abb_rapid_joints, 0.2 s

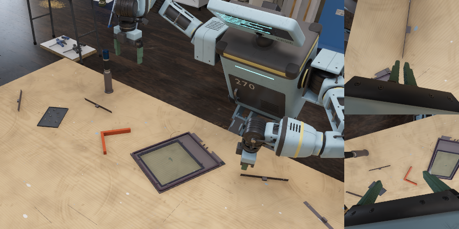R joints 23 115 25 102 118 -99 22, 412 -461 325, 0 0 -100, 0 100 0, 110. L joints 113 39 -88 110 95 -86 4, 434 130 74, -19 -11 -97, 90 38 -22, 12. Torso joints 354. Base. Camera 1369 431 989, -66 -46 -59, -59 81 4
T_ROB_R: MoveAbsJ [22.9,115.2,24.6,102.3,118.1,-98.7,21.7], vmax, fine, tool0;
T_ROB_R: g_MoveTo 110.0;
T_ROB_L: MoveAbsJ [112.7,38.6,-88.4,110.5,95.3,-86.2,4.0], vmax, fine, tool0;
T_ROB_L: g_MoveTo 12.2;
Set_torso [353.6];
Set_base [0.0,0.0,0.0];

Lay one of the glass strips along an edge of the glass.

T_ROB_R: MoveAbsJ [22.8,115.2,24.6,102.2,118.1,-98.7,21.7], vmax, fine, tool0;
T_ROB_L: MoveAbsJ [111.5,43.6,-88.3,113.3,95.9,-86.2,6.6], vmax, fine, tool0;
Set_base [-0.1,0.2,0.0];
